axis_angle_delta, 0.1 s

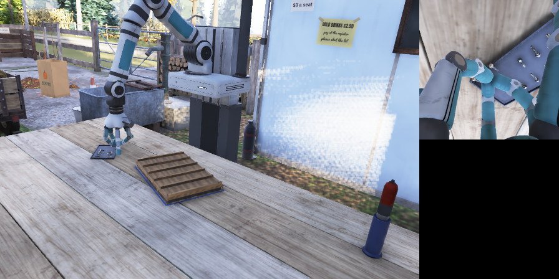R 506 -51 785, 0 0 -100, 64 -77 0, 2, tips 0 -6 132, 101 -33 138, 7 9 133, -6 6 133, -103 -33 138. Base. Camera 1206 1059 1293, -72 -60 -34, -65 75 5

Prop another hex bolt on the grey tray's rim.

position: 0.4 0.6 -0.4; gripper: 0.0; thumb: 0.0 0.0 0.0; index: 0.0 0.0 0.0; middle: -0.3 -0.2 -0.2; ring: 0.3 0.0 -0.1; little: -0.4 -0.1 -0.3
base: 0.0 0.0 0.0
